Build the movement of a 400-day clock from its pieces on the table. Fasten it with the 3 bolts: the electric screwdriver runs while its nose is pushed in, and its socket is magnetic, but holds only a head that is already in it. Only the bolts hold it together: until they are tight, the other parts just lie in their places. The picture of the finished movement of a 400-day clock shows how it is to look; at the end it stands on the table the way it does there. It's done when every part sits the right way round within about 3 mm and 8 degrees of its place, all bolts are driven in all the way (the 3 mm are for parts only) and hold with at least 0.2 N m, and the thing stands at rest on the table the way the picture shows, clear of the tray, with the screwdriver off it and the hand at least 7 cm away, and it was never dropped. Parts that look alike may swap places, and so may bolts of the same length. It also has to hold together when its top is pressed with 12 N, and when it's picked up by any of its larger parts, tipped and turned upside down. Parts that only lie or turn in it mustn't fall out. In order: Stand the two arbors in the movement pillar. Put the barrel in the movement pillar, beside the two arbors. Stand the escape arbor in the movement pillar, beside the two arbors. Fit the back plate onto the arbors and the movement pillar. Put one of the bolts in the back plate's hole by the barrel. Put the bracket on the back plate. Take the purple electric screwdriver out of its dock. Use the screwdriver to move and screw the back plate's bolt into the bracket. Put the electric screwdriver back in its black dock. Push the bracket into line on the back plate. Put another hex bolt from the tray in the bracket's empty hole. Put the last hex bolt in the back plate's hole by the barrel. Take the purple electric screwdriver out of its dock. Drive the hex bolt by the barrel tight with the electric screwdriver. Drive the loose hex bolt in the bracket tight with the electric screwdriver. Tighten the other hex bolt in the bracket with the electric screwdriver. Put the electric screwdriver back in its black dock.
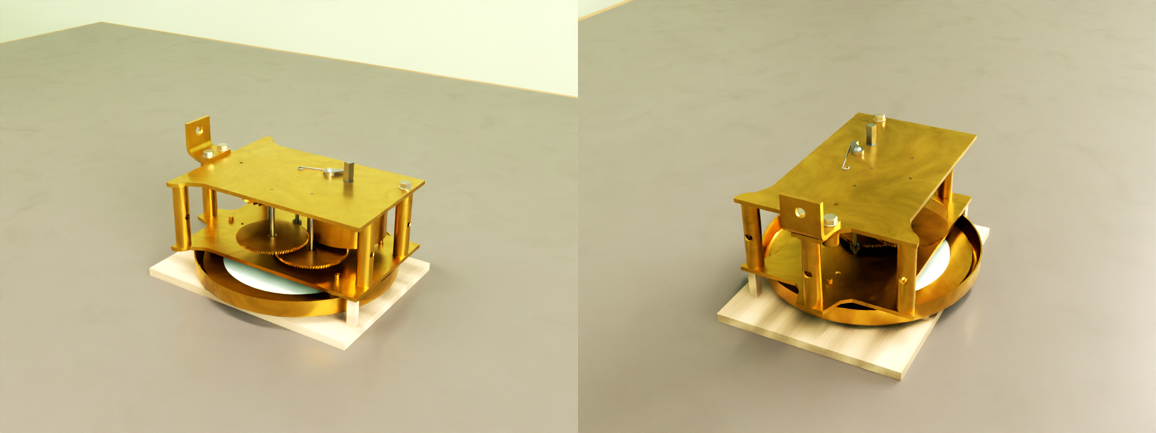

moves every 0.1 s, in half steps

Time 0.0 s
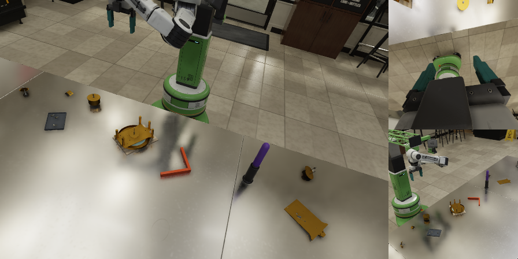C542 R433620531500600500404500528094e497598494

hold
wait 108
B500502500
B502507500
B504515500
B505522500
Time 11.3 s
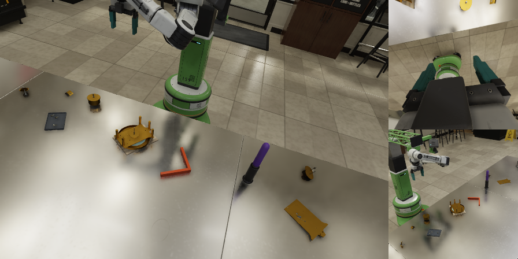C542 R436620529500600500404500528094e500598492

B506529500
B507535500
B509542500
B511548501
B512553501
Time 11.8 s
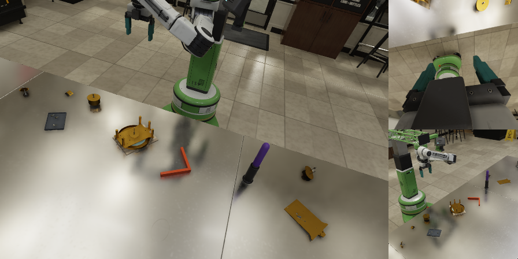C542 R458620518500600500404500527094e519598482

B512557500
B513561500
B515565501
B515568500
B515569500
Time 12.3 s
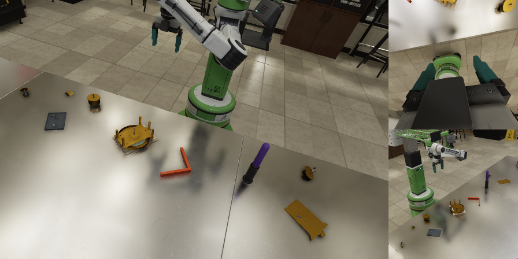C542 R486620503500600500404500527094e550598465

B515569501
B515569501
B515569500
B515567500
B514564501
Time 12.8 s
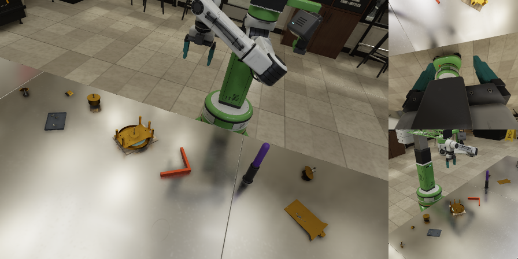C542 R524620483500600500404500527094e585598447

B513561501
B513557500
B512552500
B510547500
B509542500
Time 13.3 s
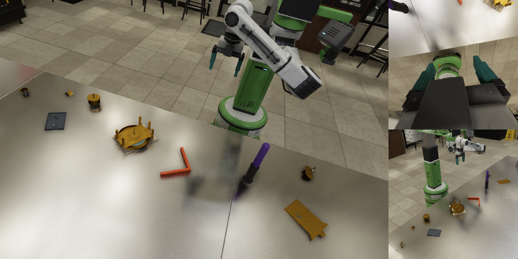C542 R550620469500600500404500527094e612598433

B508535500
B506528501
B504521501
B503514500
hold
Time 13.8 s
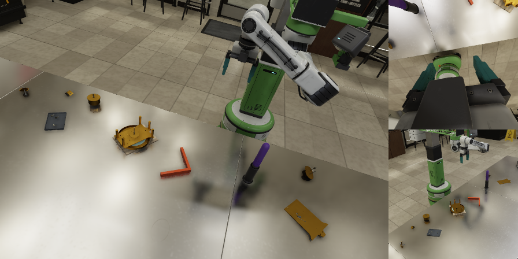C542 R561620463500600500404500527094e625598426

hold
hold
hold
hold
hold
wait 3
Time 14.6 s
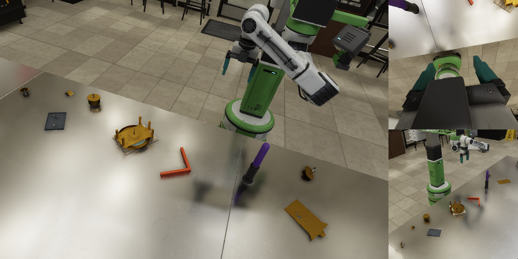C542 R561620463500600500404500527094e625598426

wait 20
R500500500500500500460
R501502493500498500460e513492500
R504506480500496500460e530482502
R506508458502494501460e548472502
R506510440500492503465e563464503
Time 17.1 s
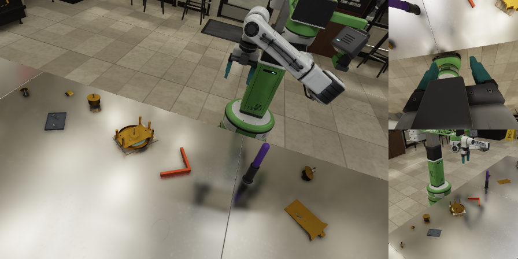C542 R562621458500600500403500525074e631595426

R509516421500490503500e573456510
R514524407502488504500e574454515
R514522397502486504500e567456517
R513524395502484504500e546482510
R511528397502484504500
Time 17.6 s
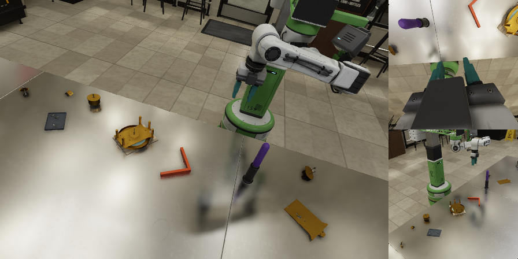C542 R564627434497600502401497513048e647585429

R513526395502484504500
R514526397502484504500e510522498
R513526398500486503500
R514526399500484503500
R520528399502484504500
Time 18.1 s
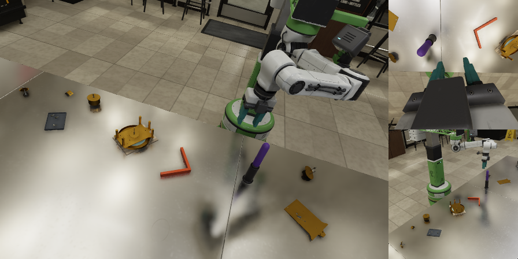C542 R568634406494600503400494499048e649591428

R527530400503482503500e497520497
R530534402503480503500
R539536407503478505500
R551540415503476505500
R564546428505474504500e517526501
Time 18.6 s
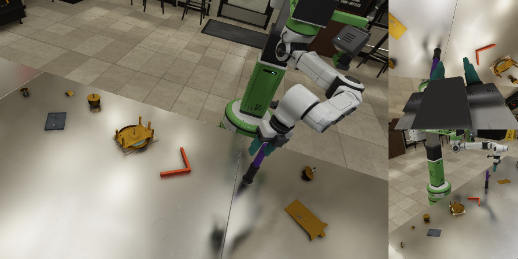C542 R578643381489599506403490480048e649598427

R573548444506472505500
R584548463506470505500
R588548483506470505500
R590546503507472504500e574530524
R591544519507474504500
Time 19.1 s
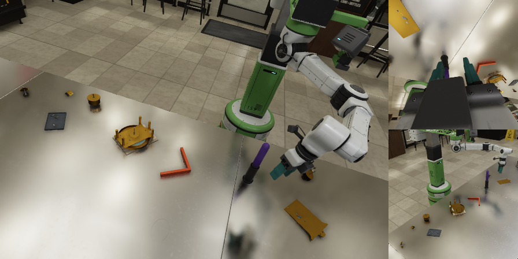C542 R600656373483598508412488455048e662607431

R592540531507476504500e584542540
R594536540507478504500
R595538546507478501500
R594538553507480501500
R590530558507482504500
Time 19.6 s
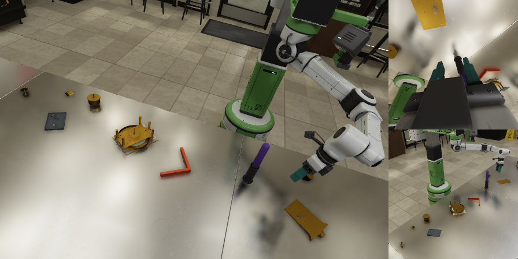C542 R624666383479597510423490437048e685617444

R590530561507482504500
R587530561509482502500
R586528562507482501500
R586528562507482501500
R586532560509482502500e552522575
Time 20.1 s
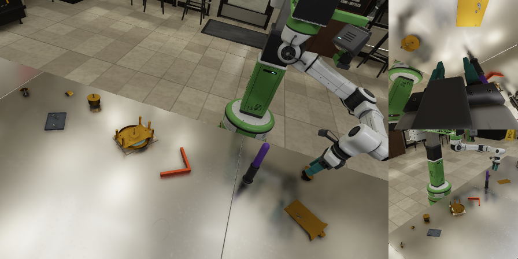C542 R648674399474596512435492424048e703626464

R586534557509482502500
R587534558509482502500
R587532561509484502500
R585530561507484501500e531514578
R571528552507486501500
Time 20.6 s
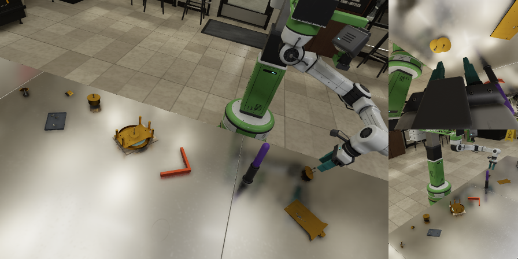C542 R671683415471595514448497414048e714631485

R554530541507488501500
R532532524
R514528512501496498500
R500520503
R496508502500500500500
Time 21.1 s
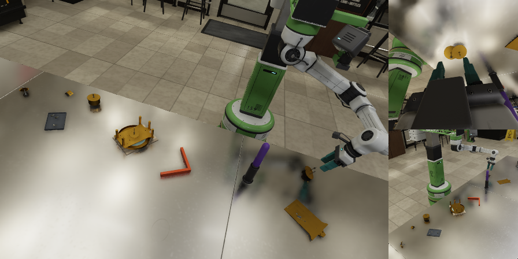C542 R678690421469594515454499411048e715635492

hold
R500498500
hold
hold
hold
R500500500
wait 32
R499502502
R493512502
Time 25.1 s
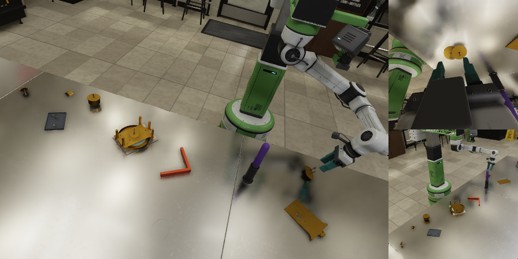C542 R678691421469594515454499411048e715635492

R487522502502500501500
R479534503e494514495
R476542503502502501500
R482540503
R490532502
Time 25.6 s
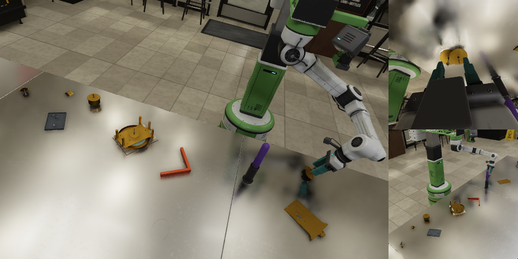C542 R673700421469593517453500412048e713640491

R497524503
R499518502
R500510500
R500502500
hold
R500498500500500500460
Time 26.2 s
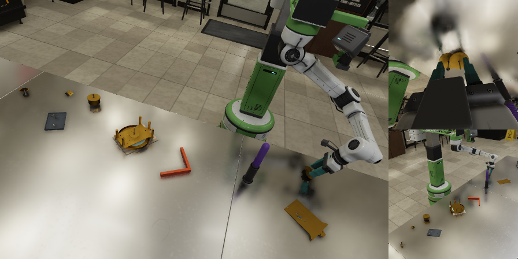C542 R673704422469593517453500412048e712642491

R500498500500500500460
R500500500500500500460
hold
R500500500500500500460
R500498500500500500467
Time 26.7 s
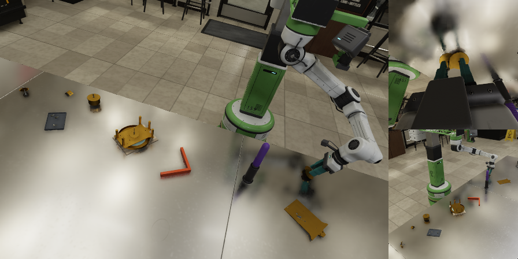C542 R673704422469593517453500412032e712642491

hold
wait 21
R500490500
R499474502
R485464503497508500500
R462464507492522501500
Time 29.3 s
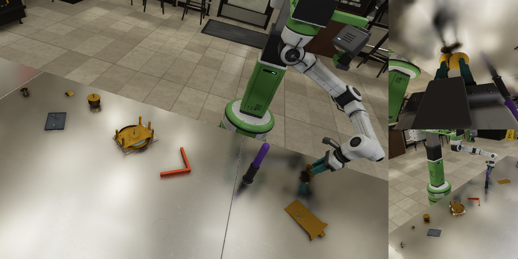C542 R672699422469594516451499413032e713640491

R436470511487538502500e501488490
R417474514482550503500
R408478516479558503500
R405482516479562503500
R404484518481562504500e485496459
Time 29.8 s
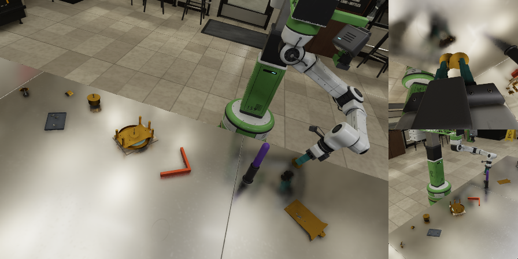C542 R651693426474596514418486445032e712639486

R401484518482562503500
R401482518482562503500
R402482517482562503500
R402484517483562501500e464490431
R401484515483562501500
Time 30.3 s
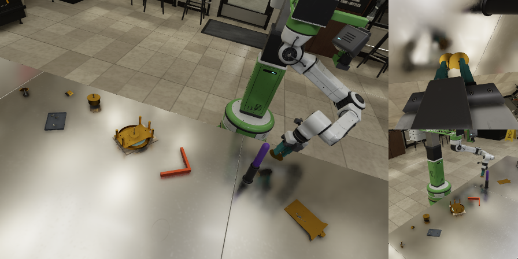C542 R625689430479597511402479501032e705638471

R400482513483562501500
R400480510484562500500
R401482505486564498500e429476414
R402484504487564500500
R402484504487562500500
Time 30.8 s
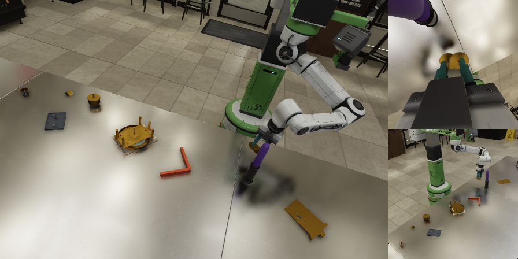C542 R599685433485599508420483557032e687633449

R401482505487562500500
R399482501488564498500e401470432
R397482494488564498500
R397482489490564499500
R398482487491564498500
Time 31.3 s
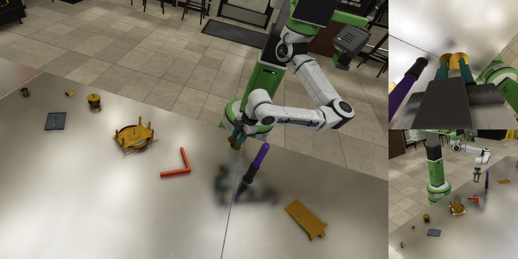C542 R572680432491599505465492593032e660626432

R399480486491564498500e388464465
R399480486493564496500
R402482485493562496500
R404484487493560496500
R415484489494554498500
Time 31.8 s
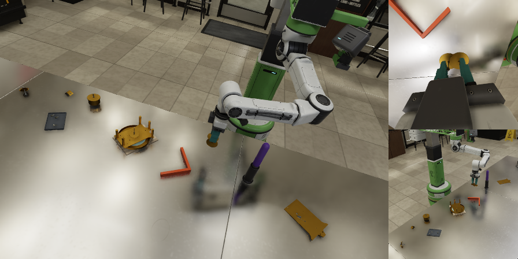C542 R546676429497600502522498598032e630618426

R431486492495546496500e423476501
R451490493497534497500
R467492496498522499500
R483494496497512500500
hold
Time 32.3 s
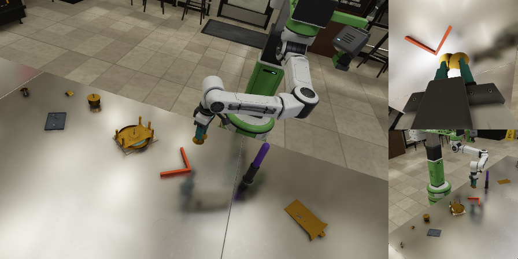C542 R533673427499600500549500587032e616615427

R500500500500500500500
hold
hold
hold
B500499500
B500493500
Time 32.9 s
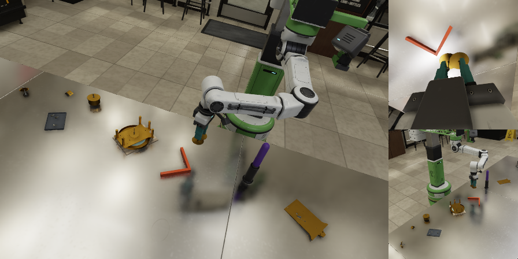C542 R533673427499600500549500587032e616615427

B500483500
B500473500
B500464500
B500457500
B500450500
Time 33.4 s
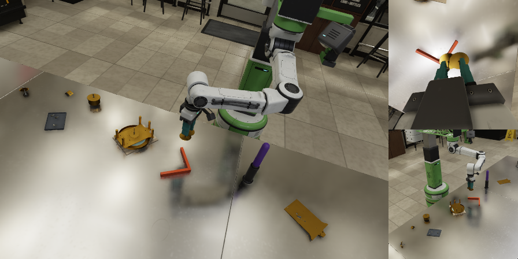C542 R517673432499600500549500587032e600615431

B500444500
B501441500
B501439500
B500439500
B500440500
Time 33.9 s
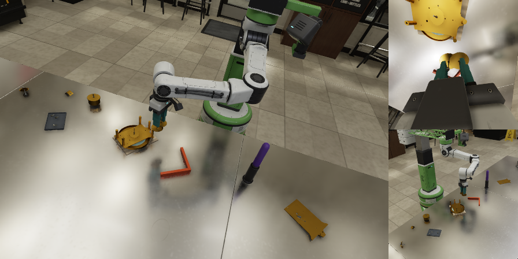C542 R486673440499600500549500587032e569615440

B500444500
B500449500
B500456500
B500464500
B500473499
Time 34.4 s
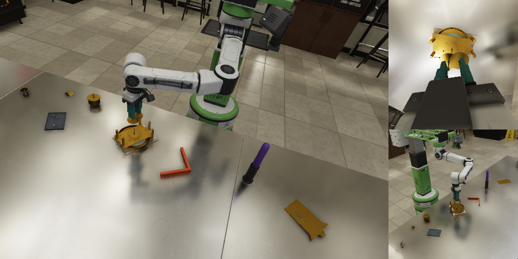C542 R461673447499600500549500587032e544615447

B500483499
B500493500
hold
hold
hold
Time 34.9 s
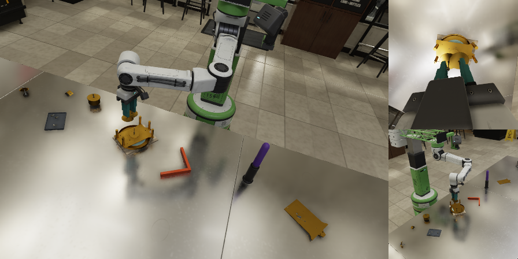C542 R457673448499600500549500587032e540615448

hold
hold
hold
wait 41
R497506500
R496516499498500499500
